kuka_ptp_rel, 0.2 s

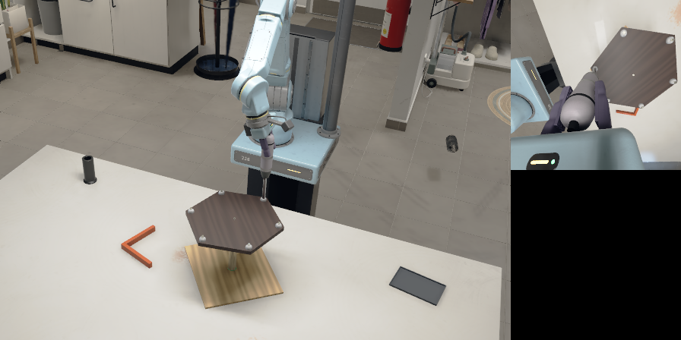R joints -15 17 -8 107 7 66 65, 497 131 383, -1 32 -95, 100 1 -1, 34. Torso joints 589. Base. Camera 1850 564 1266, -79 -27 -56, -36 93 6

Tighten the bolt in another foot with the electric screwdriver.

PTP_REL {A1 0.01, A2 0.06, A3 0.01, A4 0.06, A5 0.08, A6 -0.13, A7 -0.01}
GRIP(0.5)
